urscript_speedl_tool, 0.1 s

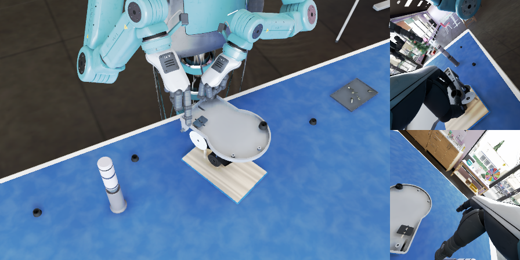R -39 657 604, 0 100 0, 44 0 -90, 72, tips 15 -12 123, 15 105 124, 6 44 74. L 51 790 755, 0 100 0, 70 0 72, 9, tips 17 -30 107, 18 -62 108, 6 -45 63. Base. Camera 980, 0 78 63, 100 0 0

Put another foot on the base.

speedl(in_tool([0.000, 0.000, 0.000, 0.00, 0.00, 0.00]), a=5) # right
rq_move(65) # right
set_thumb([0.000, 0.000, 0.000]) # right
set_index([0.000, 0.000, 0.000]) # right
set_middle([0.000, 0.000, 0.000]) # right
speedl(in_tool([0.000, 0.000, 0.000, 0.00, 0.00, 0.00]), a=5) # left
rq_move(231) # left
set_thumb([0.000, 0.020, 0.011]) # left
set_index([0.000, -0.030, 0.010]) # left
set_middle([0.000, 0.000, 0.000]) # left
set_base([0.000, 0.000, 0.00])
